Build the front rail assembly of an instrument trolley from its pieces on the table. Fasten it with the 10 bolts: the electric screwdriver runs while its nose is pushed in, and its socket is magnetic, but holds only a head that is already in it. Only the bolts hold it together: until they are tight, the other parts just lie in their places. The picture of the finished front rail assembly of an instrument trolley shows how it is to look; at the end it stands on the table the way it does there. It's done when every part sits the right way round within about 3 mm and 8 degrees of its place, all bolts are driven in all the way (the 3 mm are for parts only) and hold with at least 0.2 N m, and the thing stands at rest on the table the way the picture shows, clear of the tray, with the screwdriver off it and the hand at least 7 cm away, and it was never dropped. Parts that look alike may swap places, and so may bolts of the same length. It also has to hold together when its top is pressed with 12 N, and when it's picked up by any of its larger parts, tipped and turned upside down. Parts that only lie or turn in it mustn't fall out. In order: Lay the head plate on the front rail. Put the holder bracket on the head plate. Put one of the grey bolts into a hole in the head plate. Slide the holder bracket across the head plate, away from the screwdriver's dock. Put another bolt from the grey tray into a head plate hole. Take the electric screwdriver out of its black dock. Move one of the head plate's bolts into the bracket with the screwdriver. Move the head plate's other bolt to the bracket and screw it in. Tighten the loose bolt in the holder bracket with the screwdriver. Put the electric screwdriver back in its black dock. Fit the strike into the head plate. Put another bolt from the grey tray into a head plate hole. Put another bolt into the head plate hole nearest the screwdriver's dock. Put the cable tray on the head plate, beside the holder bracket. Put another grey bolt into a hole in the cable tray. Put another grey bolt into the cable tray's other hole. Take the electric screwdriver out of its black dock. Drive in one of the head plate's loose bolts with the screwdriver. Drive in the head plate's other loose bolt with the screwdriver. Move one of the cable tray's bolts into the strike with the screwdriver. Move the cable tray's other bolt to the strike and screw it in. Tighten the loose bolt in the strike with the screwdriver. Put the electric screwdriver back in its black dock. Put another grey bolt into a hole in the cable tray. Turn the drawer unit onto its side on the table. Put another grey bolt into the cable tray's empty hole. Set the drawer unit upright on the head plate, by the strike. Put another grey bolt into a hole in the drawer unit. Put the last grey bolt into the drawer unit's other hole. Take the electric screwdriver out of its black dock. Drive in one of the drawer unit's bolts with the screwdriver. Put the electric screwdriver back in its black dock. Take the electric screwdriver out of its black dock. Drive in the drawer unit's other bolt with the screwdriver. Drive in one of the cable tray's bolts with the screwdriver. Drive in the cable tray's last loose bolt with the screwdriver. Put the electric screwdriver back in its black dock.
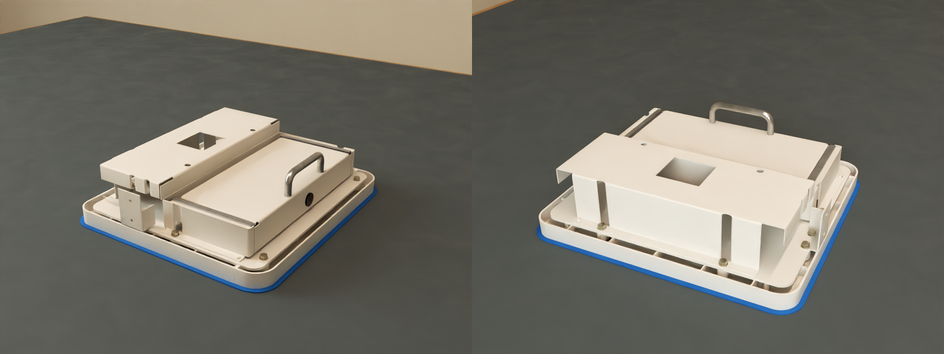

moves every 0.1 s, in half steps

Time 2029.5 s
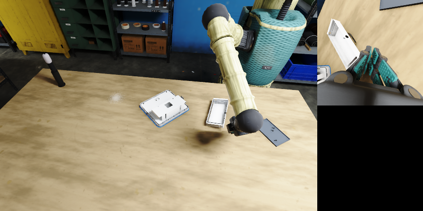C547 R592670366517587546519543412006e568575450

R426496507493526524500e485482529
R424498506495528524500
R426500509495528522500
R431502511493528522500
R431502513493528522500
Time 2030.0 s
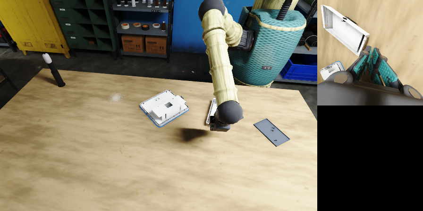C547 R572670368510593537486538408006e564570457

R429500515493528522500
R425498517493528522500
R423498518491528522500
R425498519491530520500
R425498521493530520500e487486527
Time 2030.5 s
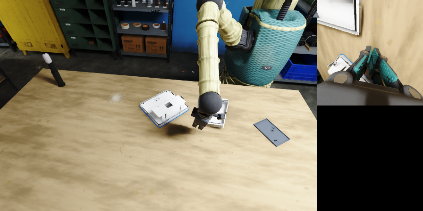C547 R551670372501596528455526415006e562565465

R425498523493530520500
R427498525491530518500
R427494527491530518500
R425492529491530520500
R424494531491530520500
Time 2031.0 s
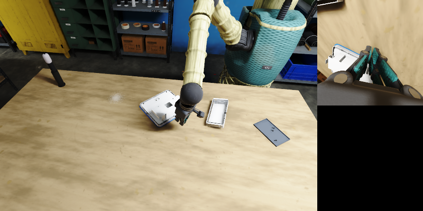C547 R530670379492597521429509430006e560561472

R430502531491528518500
R451522524493520512500
R473536515496510508500e490510502
R490538506500504504500
R498526502
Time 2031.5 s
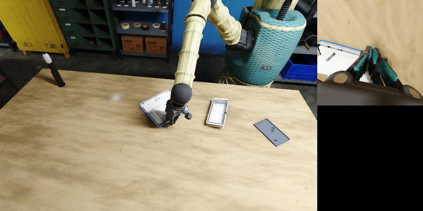C547 R520677384487597519420501440006e558561474

R502512500
hold
hold
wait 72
R498500504498500500500
R494504510496500498500
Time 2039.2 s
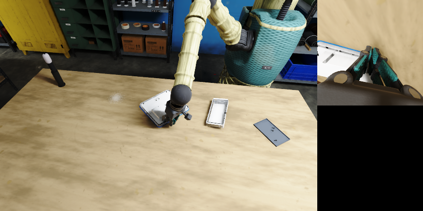C547 R520678384487598518420500440006e557562474

R491506512494500498500
R494508508496500498500
R498506504498500498500
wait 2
R500502500
R500502502
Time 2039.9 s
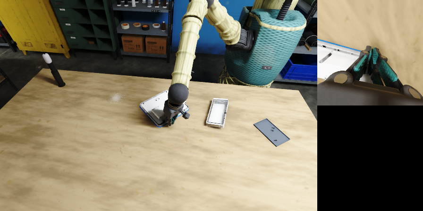C547 R518680386489598515420500440006e555563477

hold
R498502502
hold
hold
hold
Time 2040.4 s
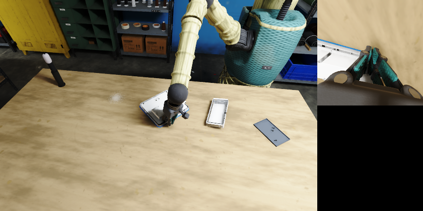C547 R518680386489598515420500440006e555563477

hold
hold
R500500500
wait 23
R500500500498500500500
R500500502496500498500
R500500502496500498500
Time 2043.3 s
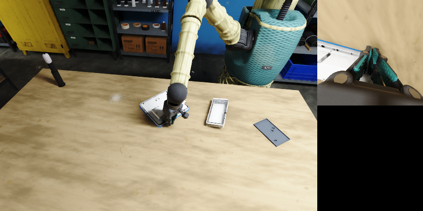C547 R518680386490599514420500440006e554563478

R500502502496500496500
R500502502496500496500
R500500500496500498500
hold
R502502500498500500500
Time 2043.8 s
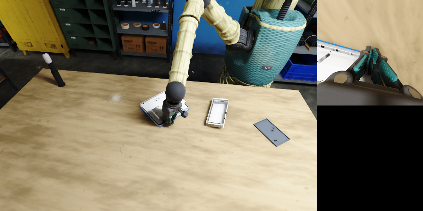C547 R518680386492599511420500440006e552563481

hold
R502502502
hold
R500502504
hold
R498502502
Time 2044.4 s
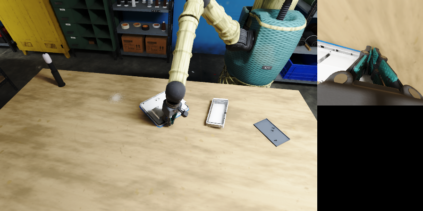C547 R518680386492599510420500440006e551563481

R498502500
R500502500
hold
R502502500
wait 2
R500502502500500500514
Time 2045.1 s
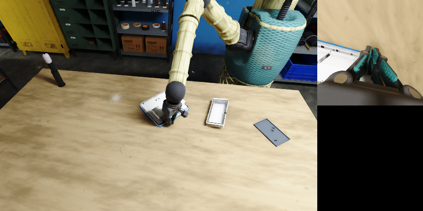C547 R518680386492599510420500440006e552563481

R500502502500500500506
hold
hold
hold
hold
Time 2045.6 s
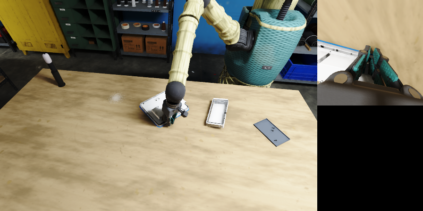C547 R518681386492599510420500440012e552563481

hold
hold
hold
hold
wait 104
R502498500
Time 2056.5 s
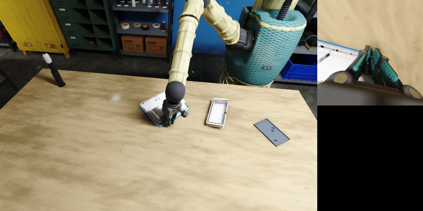C547 R518681386492599510420500440012e552563481

R502490500
R504474500
R506454498
R500438504504498506500
R481428523513494515500e530466509
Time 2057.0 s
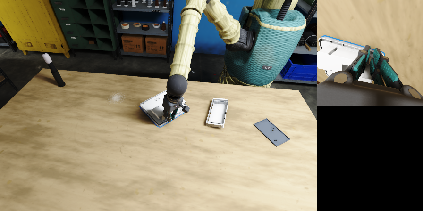C547 R517670387489599512421499439012e554559483

R464420540519490521504
R456422550521488525500
R453424554523488529500
R454428552523488529497
R456428550523486527500
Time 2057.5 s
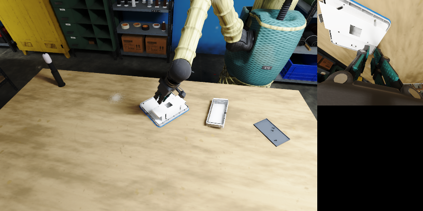C547 R505650401464589527429493430013e566548486

R458430550523484527500e544464506
R462432548523484527500
R462442546523484527500
R462454544523482525503
R464472540523480525500e534480500
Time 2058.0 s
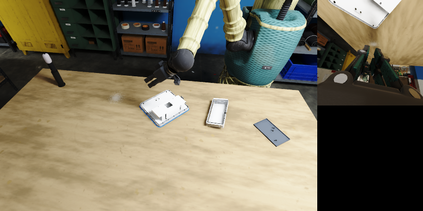C547 R494635413440572536443493418017e577539488

R466484538521480525500
R468490537521478525500
R474494533519478523500
R481498529519476523500
R483500525519474523503e533488488
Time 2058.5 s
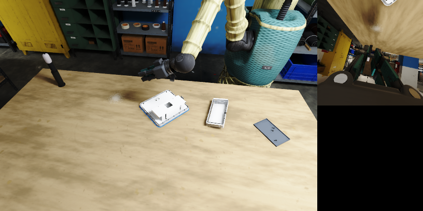C547 R486633423419550532463499407017e586535486

R489500520517474521500
R495498514515474519500
R504498506513472519500
R516498499509470518503e538490494
R531500489505470518500
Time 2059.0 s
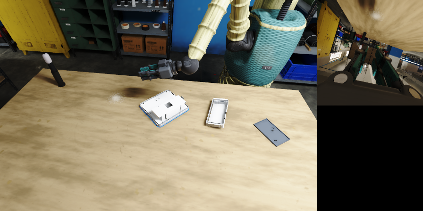C547 R487633424406531513488505401023e595532484

R547498476495472518500e534488500
R568498461483476515503
R578496454473484511504e526490499
R580494452468492508500
R576492454466498506500e522496493
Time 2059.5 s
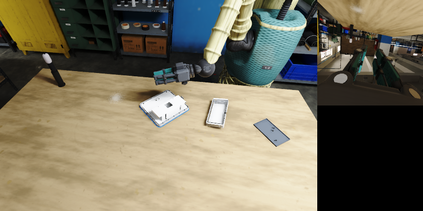C547 R506632413402520493504484401027e604529483

R572492459464504504500
R570492465464506504500e523500487
R570494465466508502506
R570498469464510502504e523504479
R569498473464510502500
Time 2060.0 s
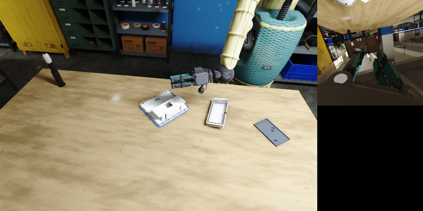C547 R525631404401514493499452413031e611529479

R569498477466512500500
R571496481466512500500e531502481
R573498485466514500500
R573500489466514500500e531504481
R575502489466516500500
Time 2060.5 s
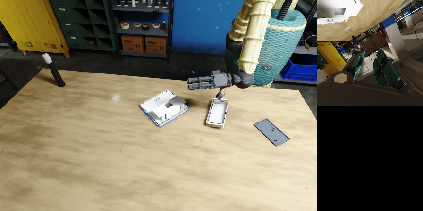C547 R545630400401513501490426434031e620530474

R577504490468516501500e535508478
R578508492468518501500
R582512494468518501500e539510478
R586518496470518499500
R584530500470520499500e539516470
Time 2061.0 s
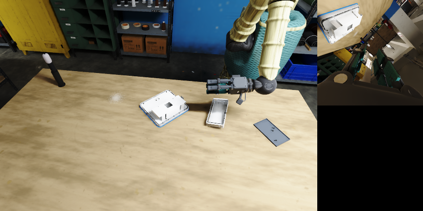C547 R567634398402515512481410461031e631532469

R582544502472520499500
R580560506476518499500e538528454
R578570510478516499500
R575576514478518499500e536536448
R575576514480518499500
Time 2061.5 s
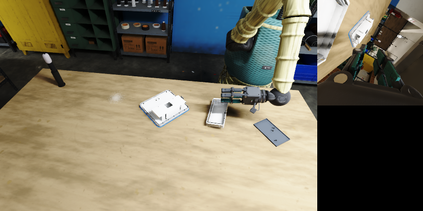C547 R588651401405519524477404486031e642539457

R575572514482516499500e534538454
R577568516484516499500
R577570516484516499500e536540460
R569570515484516499500
R553568519486516499500e496538460
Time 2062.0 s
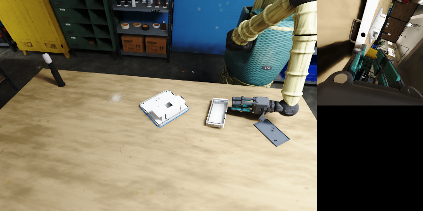C547 R608670405409523534477403504031e653550445

R531558521488512497500e460532464
R501538518494508498500
R487518511
R492504506
hold
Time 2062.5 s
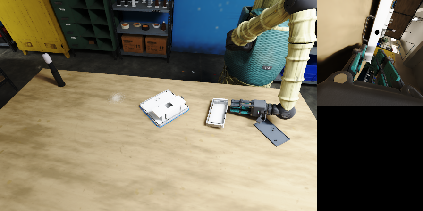C547 R609677408410525537477403509031e647555440

hold
hold
hold
R500500500
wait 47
R496502502498500500500e490500498
R490506506
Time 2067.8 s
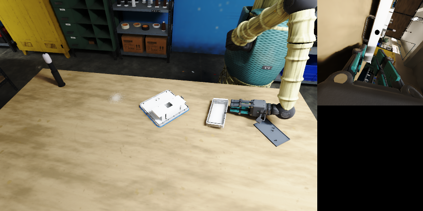C547 R608677409411525537476403510031e646555440

R484508507
R484506509
R484504509
R484504509
R486504507
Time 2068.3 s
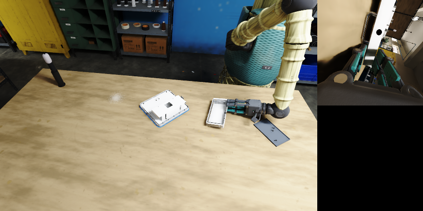C547 R604679411411525537476403510031e644555439

R492504506
R496502502
hold
hold
R500500500500500500483
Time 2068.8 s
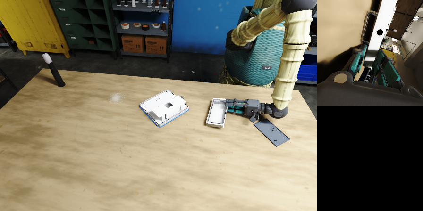C547 R603679411411525537476403510031e644555439

hold
hold
hold
hold
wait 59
R500494500
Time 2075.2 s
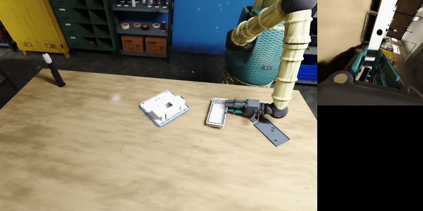C547 R603679411411526537476403510025e644555439

R498482502e491488512
R494468504496500496500
R486460509493498486500
R479460513489494477500
R477464511487494473500e422440576
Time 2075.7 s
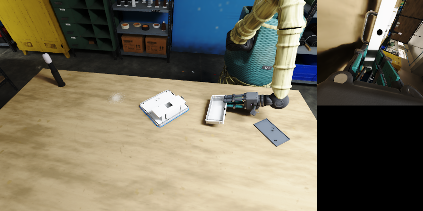C547 R599671413414540532462408513025e635545450

R480468509487494471500
R482472507489496469500
R484474507489496469500
R486478507487496469500e406472580
R486480507487496469500
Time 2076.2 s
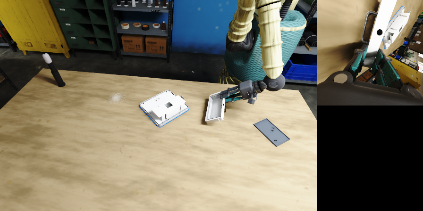C547 R594665415429567523436426519025e609534471

R486480505487496469500
R488480503487496469500
R488480503487494469500e402504580
R488482503489494469500
R488484503490494467500
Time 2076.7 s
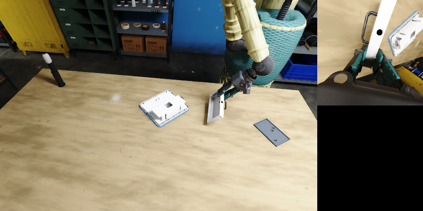C547 R591660416453587513415451521025e583534493

R490484502489494469500
R488482501489494469500e406538574
R488482501492494468500
R490484502492494468500
R494482500491494470500
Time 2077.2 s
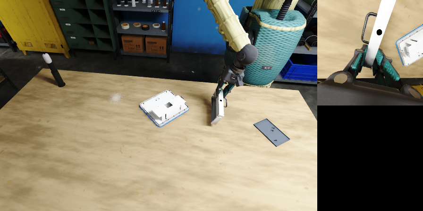C547 R588656417482598503403481518025e557545512

R494482500493492470500
R492496500493492474500e428564541
R492520500495496482500
R498532500
R504530500498500498500
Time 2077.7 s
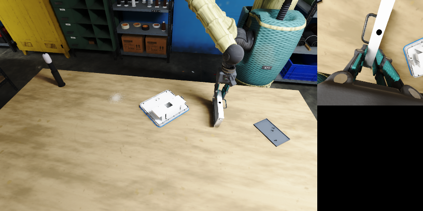C547 R586660416499600500401499514024e542558520

R506518500
R502506500
hold
hold
hold
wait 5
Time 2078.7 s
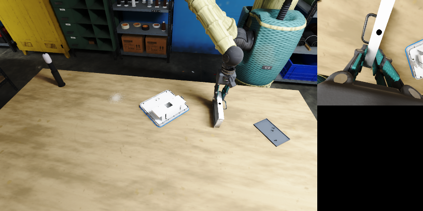C547 R587662417500600499401500514024e542558519

hold
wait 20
R500504500502498502500
R502512498502496506500
R502516498502498506500
R500516498502498504500
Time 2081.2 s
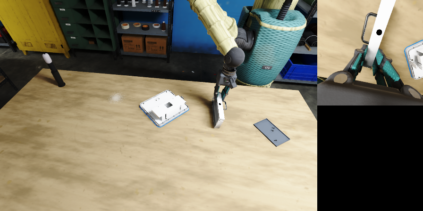C547 R587664416496600499401496512025e543556518

R500512500
R500508500
R500508498
R500508498
hold
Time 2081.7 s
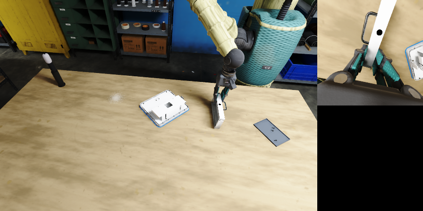C547 R587665417496600499401496512024e544556517

hold
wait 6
R500508498502500498515
R500508498502500498510
hold
hold
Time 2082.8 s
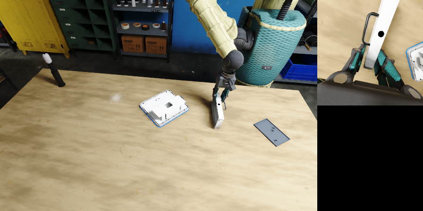C547 R587666416496600500401497512035e543557516

hold
hold
hold
hold
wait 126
R500494500
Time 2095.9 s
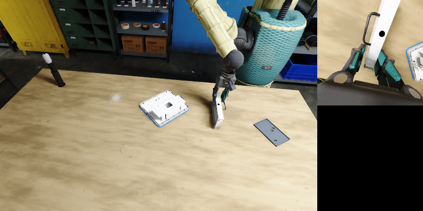C547 R587666416496600500401497512035e543557516

R496488500e496504508
R496476502
R498464502
R502448500e505490520
R504436500
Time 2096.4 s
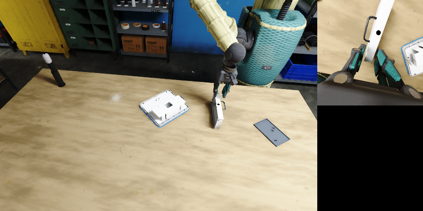C547 R586656417497600500401497512035e543556520

R510446490494500504497
R526466467482502509500e528472497
R538486450473504513494
R543496442469504513500
R541502442465506512500e549460474
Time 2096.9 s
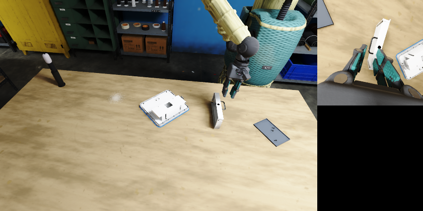C547 R594650406487597479402490516028e552547519

R541504444463508510500
R538506448464508506495
R540508454464510504500
R538510458464514504500e580452466
R536510462464516502500
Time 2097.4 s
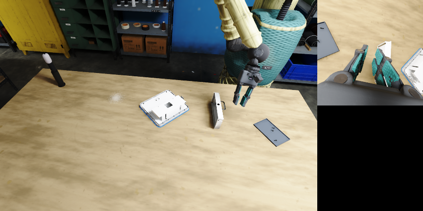C547 R604652392477584451405492530023e571535510

R534512464466518500496
R536514466468520502500
R536512464470522503500e545498434
R536512466472524503500
R533512470472524505497
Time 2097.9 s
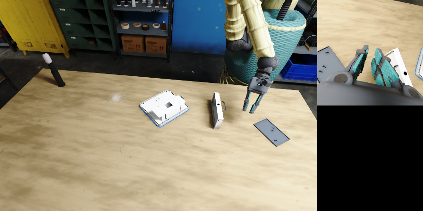C547 R613655383464568436413501550017e587531494

R537512472474526507500
R539514470478528507500
R540516468480530507500
R540518468482532507496
R541516470486534507500
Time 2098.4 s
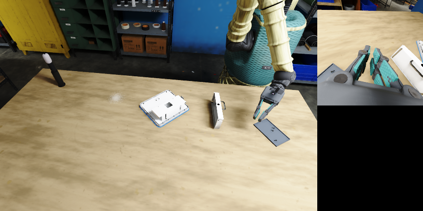C547 R624659375442552438430507571013e608534471

R541516472490534508500
R543518472492534508500
R543520474494534508500
R541520476498536508500e577542436
R539518476502536506500
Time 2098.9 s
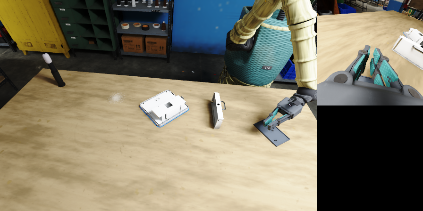C547 R635664368421544458457508590012e634543452

R539520474504536504500
R541520474504536504500
R543520474506536502500e545558444
R541522476508536500500
R539526478508534500500
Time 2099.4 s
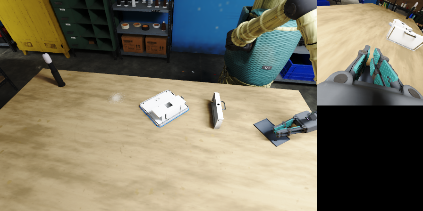C547 R646670361411544491490501599012e647558437

R533530484506524500500e526556457
R518534493502512500500
R504526498
hold
R502500500500500500500
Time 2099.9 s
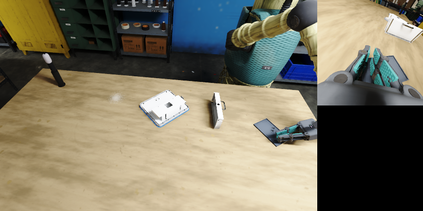C547 R650676360410544499499499600012e652567431

hold
hold
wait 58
R500502500
R500508502
R500512502
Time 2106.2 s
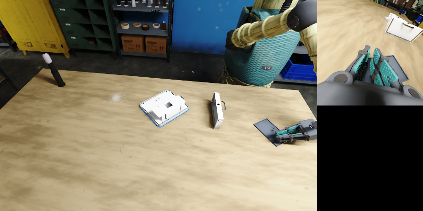C547 R650677360410544499499499600012e652567430

R500514502
R500512500
R498508500
Re492504496
R500502502
